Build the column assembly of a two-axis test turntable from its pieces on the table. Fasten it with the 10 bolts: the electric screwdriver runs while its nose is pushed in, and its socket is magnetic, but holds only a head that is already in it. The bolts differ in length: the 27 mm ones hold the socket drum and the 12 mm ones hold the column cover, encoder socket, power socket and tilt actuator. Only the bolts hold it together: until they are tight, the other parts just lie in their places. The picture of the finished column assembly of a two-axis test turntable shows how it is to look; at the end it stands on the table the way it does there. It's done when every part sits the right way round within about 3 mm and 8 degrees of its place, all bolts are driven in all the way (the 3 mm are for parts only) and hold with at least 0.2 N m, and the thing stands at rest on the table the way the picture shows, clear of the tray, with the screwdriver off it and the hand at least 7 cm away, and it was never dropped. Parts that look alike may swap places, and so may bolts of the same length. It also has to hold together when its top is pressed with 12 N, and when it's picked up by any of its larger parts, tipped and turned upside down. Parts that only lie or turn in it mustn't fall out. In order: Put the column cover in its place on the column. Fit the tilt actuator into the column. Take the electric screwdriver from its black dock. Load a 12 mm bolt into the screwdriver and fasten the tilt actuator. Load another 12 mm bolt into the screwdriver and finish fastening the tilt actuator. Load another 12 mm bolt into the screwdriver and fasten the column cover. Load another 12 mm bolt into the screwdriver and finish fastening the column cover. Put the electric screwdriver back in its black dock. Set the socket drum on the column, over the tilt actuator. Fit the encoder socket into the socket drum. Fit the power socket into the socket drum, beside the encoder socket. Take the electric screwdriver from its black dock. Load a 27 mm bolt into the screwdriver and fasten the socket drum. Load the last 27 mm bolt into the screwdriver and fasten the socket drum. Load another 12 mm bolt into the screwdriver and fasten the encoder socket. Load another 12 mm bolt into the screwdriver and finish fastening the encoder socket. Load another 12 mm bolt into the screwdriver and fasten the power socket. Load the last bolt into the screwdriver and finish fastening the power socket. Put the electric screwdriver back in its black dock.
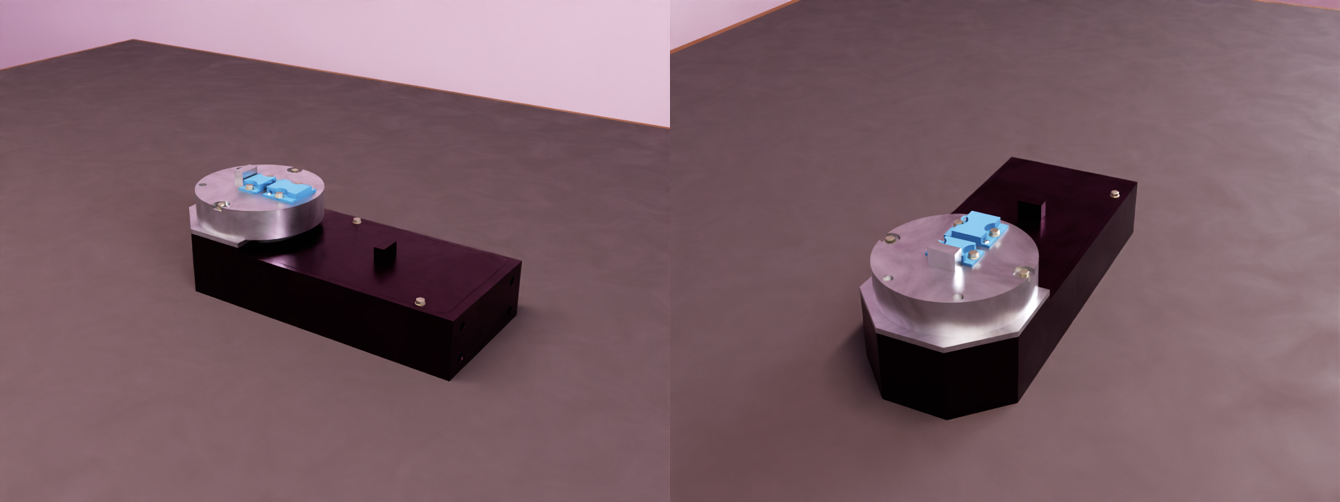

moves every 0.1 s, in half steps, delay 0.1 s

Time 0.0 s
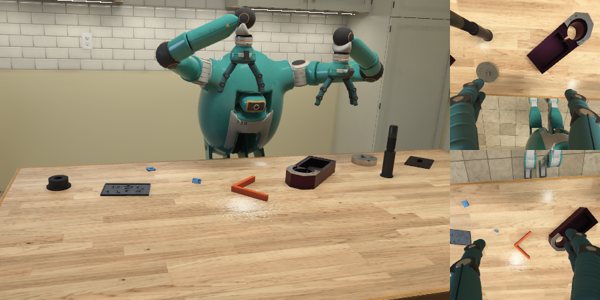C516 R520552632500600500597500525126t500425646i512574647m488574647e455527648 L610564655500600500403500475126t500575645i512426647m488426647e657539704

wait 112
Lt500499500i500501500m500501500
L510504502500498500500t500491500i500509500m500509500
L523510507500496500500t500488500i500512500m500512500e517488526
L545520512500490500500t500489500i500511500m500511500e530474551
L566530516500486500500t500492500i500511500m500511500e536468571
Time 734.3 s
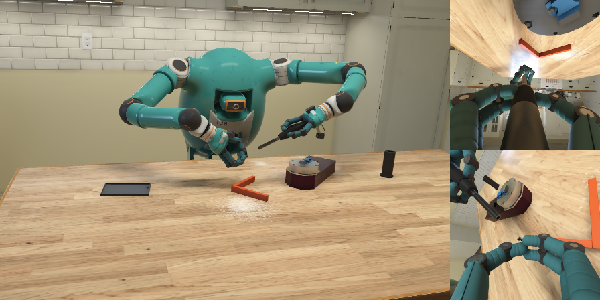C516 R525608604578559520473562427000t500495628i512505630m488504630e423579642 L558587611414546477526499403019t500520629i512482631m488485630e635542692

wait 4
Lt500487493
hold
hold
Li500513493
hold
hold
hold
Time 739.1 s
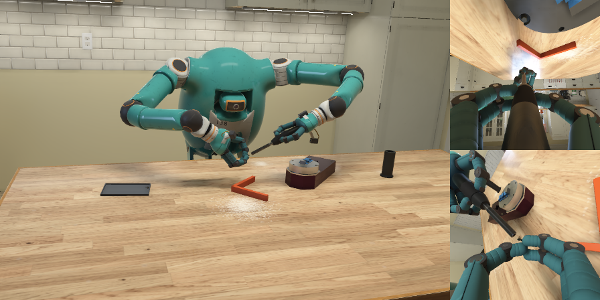C516 R526607605579557520472564428000t500495628i512505630m488504630e424580642 L552592610415547477522493403019t500520629i512483631m488485630e633545689

L496504499
L496502499
hold
L496498499500500498500
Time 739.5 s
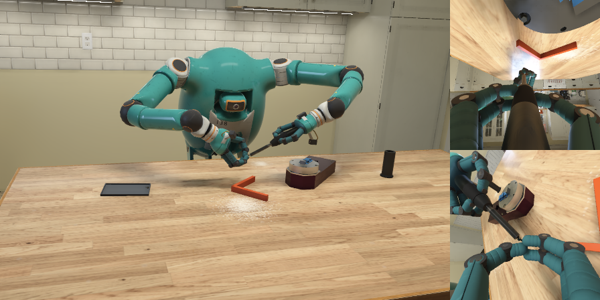C516 R526607605579557520472564428000t500495628i512505630m488504630e424580642 L551593610415547477522493403019t500520629i512483631m488485630e632545688

L496494499501500496500
L494490501502500492500
R500498500 L490486500503500488500
R500500500 L484478497505500478500
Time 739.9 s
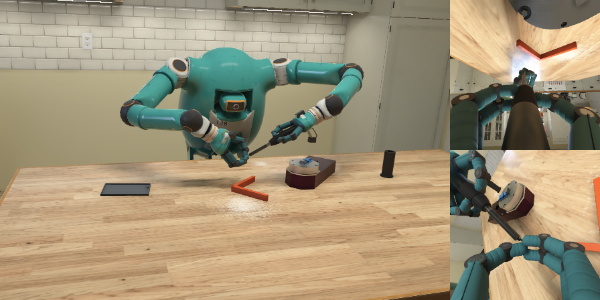C516 R526607605579557520472564428000t500495628i512505630m488504630e424580642 L550591609417551477522493403019t500520629i512483631m488485630e632543687

R500498500 L482474496508500471500t500487494
R500498500 L481472494513496470500
L481476494513496468500
L481478494503506466500
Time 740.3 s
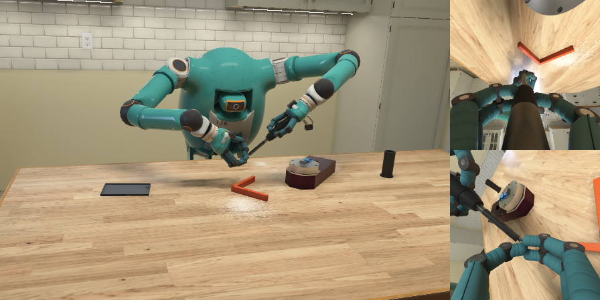C516 R526607605579557520472564428000t500495628i512505630m488504630e424580642 L546586608430568481523495403019t500520629i512483630m488485630e625530683

R500500500 L480482496497512469500
L482486496505500477500
L486490497512490484500
hold
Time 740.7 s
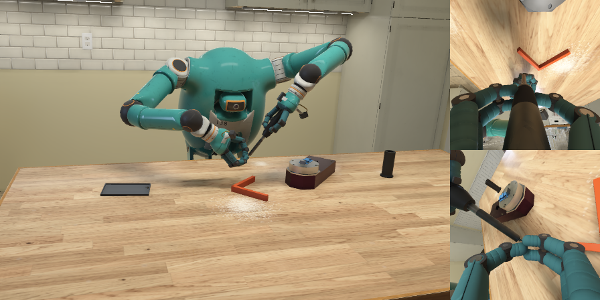C516 R526607605579557520472564428000t500495628i512505630m488504630e424580642 L542583607445582484520494402019t500520629i512483630m488485630e615519678

L498498500498502498500
L502498500
L504494501t500487493
R500500500 L508488502
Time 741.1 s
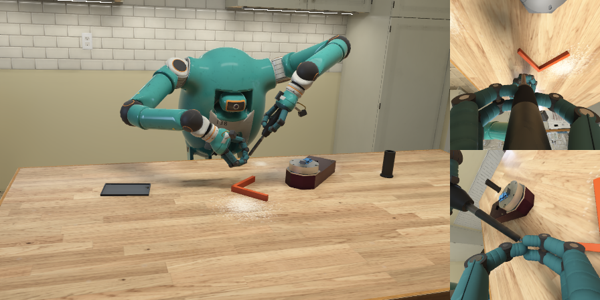C516 R526607605579557520472564428000t500495628i512505630m488504630e424580642 L542583607447583484520494402019t500520629i512483630m488485630e613517677

L509484504
L511480504
L514478503
hold
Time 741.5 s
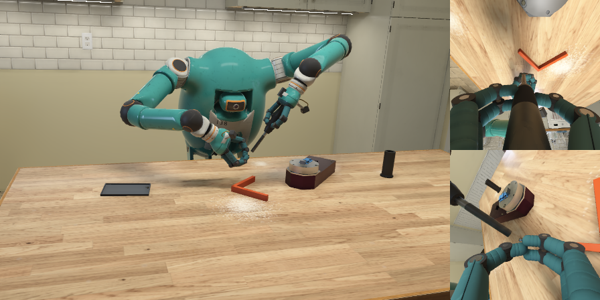C516 R526607605579557520472564428000t500495628i512505630m488504630e424580642 L545580608447583484520494402019t500520629i512483630m488485630e614516679

L502496502
hold
L500498500
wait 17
L504502501499500504500i500514491
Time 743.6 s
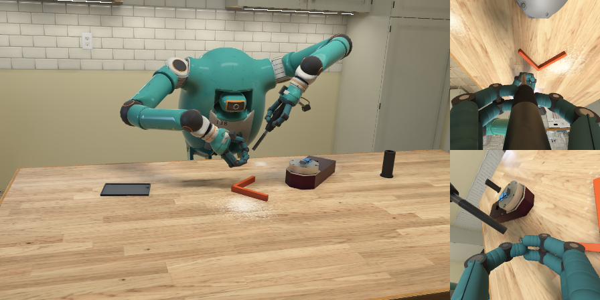C516 R526607605579557520472564428000t500495628i512505630m488504630e424580642 L545579608447583484520494402019t500520629i512483630m488485630e615515680

L512506503497498512500
L525516505497498524500
L537524508496498536500
L545530510495496544500i500514492
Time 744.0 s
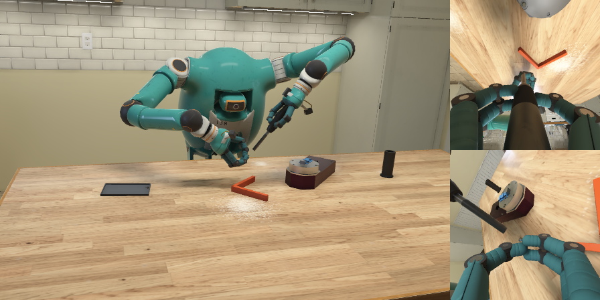C516 R526607605579557520472564428000t500495628i512505630m488504630e424580642 L547580609439577483521495402019t500520629i512483630m488485630e620520682

L545530510494496546500
L539524508494496538500
L529518506496498528500
L516510503497500516500
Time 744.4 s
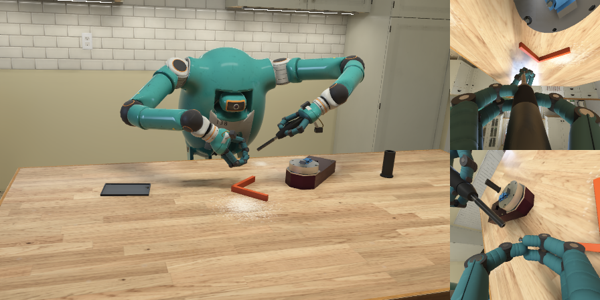C516 R526607605579557520472564428000t500495628i512505630m488504630e424580642 L556586611419554478525498403019t500520629i512483630m488485630e633537690

L504504501499500506500
hold
hold
hold
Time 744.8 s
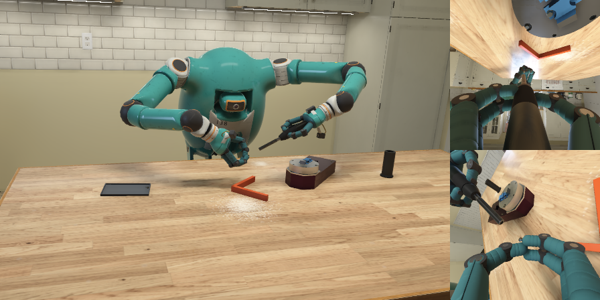C516 R526607604579557520472564428000t500495628i512505630m488504630e424580642 L558587611415548477525499403019t500520629i512483630m488485630e635542692

hold
hold
hold
hold
hold
hold
hold
hold
hold
hold
hold
hold
hold
hold
hold
Lm500508497
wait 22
L494506501498498502500
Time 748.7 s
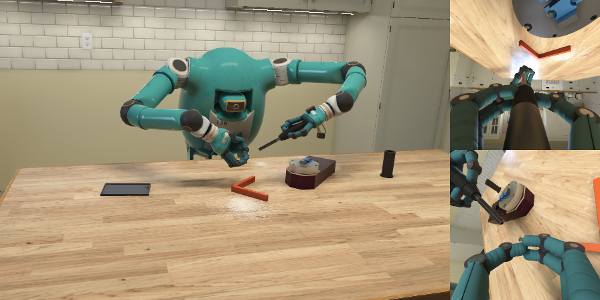C516 R526607605579557520472564428000t500495628i512505630m488504630e424580642 L558587611415548477525499403019t500520629i512483630m488486630e635542692

L484512499
L474518497496498501500
L468520495493498503500
L476516497
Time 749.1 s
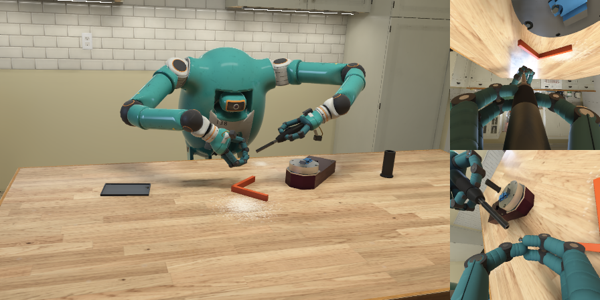C516 R526607605579557520472564428000t500495628i512505630m488504630e424580642 L555590611415546475527497404019t500520629i512483630m488486630e634544691

L486506497
L492502498
L496502499
L498502500
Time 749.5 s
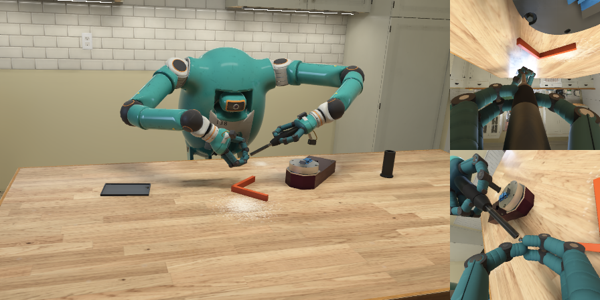C516 R526607605579557520472564428000t500495628i512505630m488504630e424580642 L551592610415545474527496404019t500520629i512483630m488486630e633546689

L498502500
L496500499
L496496499500498498500
L494490499501498494500
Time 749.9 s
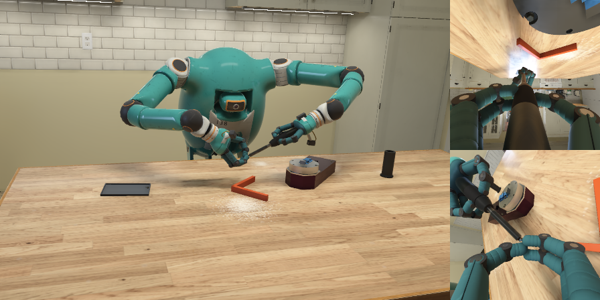C516 R526607605579557520472564428000t500495628i512505630m488504630e424580642 L550593610415545474527496404019t500520629i512483630m488486630e633546689

L492486498503500488500
L488482499504502480500e481444484
L482476496508500473500
L480472496513496470500
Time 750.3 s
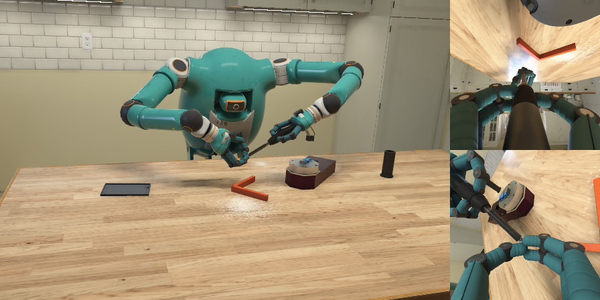C516 R526607605579557520472564428000t500495628i512505630m488504630e424580642 L549591609419553475527495404019t500520629i512483630m488486630e631539687

L480472496515494468500m500508496
L480480496505504466500
L481482494495514466500
L483484494502506474500
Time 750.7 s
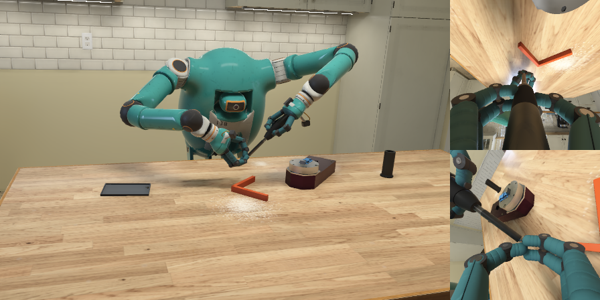C516 R526607605579557520472564428000t500495628i512505630m488504630e424580642 L544586608434572478526495404019t500520629i512483630m488486630e621523682

L486486497512490482500
L492494498508490490500t500487494
L498498500501500496500
L502498502498504500500
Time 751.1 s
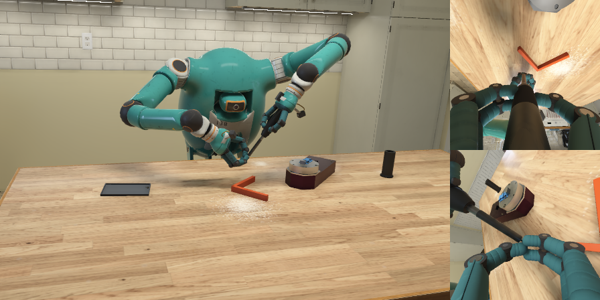C516 R526607605579557520472564428000t500495628i512505630m488504630e424580642 L542584608446582481527495404019t500520629i512483630m488486630e613515679

L503494503
L506490501
L510486502
L513480505
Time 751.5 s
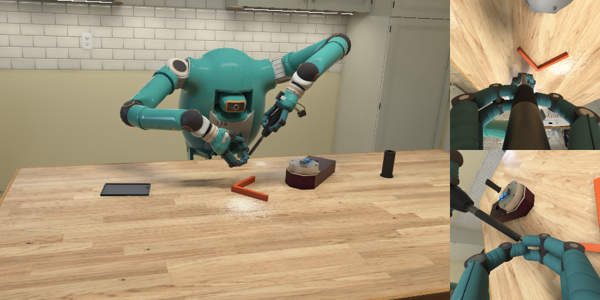C516 R526607605579557520472564428000t500495629i512505630m488504630e424580642 L542583608445582481525494403019t500520629i512483630m488486630e614515679

L515478505
L509484504
hold
hold
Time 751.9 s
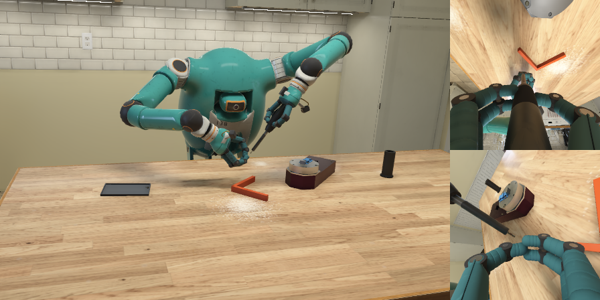C516 R526607605579557520472564428000t500495628i512504630m488504630e424580642 L545579609445582481525494403019t500520629i512483630m488486630e615513681

hold
hold
hold
Lt500487493
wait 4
